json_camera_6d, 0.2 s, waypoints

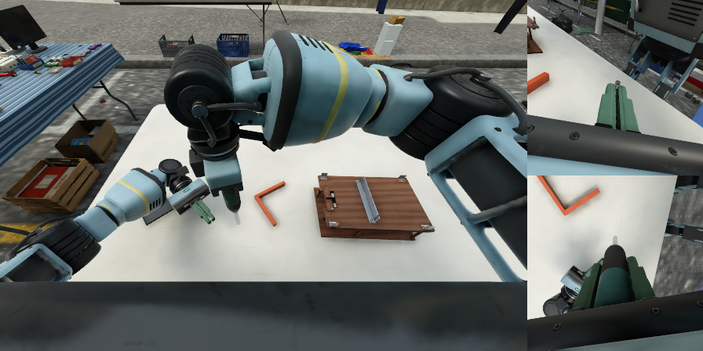R -67 31 375, 1 62 79, 26 76 -60, 33. L -158 125 551, 70 64 -31, -71 56 -44, 2. Base. Camera 606, 0 -62 -78
{"right": {"position": [-0.067, 0.031, 0.375], "rotation": [0.964, -0.213, 0.157, 0.264, 0.759, -0.596], "gripper": 0.033}, "left": {"position": [-0.158, 0.125, 0.551], "rotation": [0.105, -0.525, -0.845, -0.706, 0.559, -0.435], "gripper": 0.002}, "base": [0.000, 0.000, 0.000]}

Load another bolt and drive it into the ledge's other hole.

{"right": {"position": [-0.066, 0.032, 0.376], "rotation": [0.964, -0.212, 0.158, 0.264, 0.759, -0.595], "gripper": 0.000}, "left": {"position": [-0.112, 0.130, 0.540], "rotation": [0.109, -0.526, -0.843, -0.703, 0.559, -0.440], "gripper": 0.003}, "base": [0.000, 0.000, 0.000]}
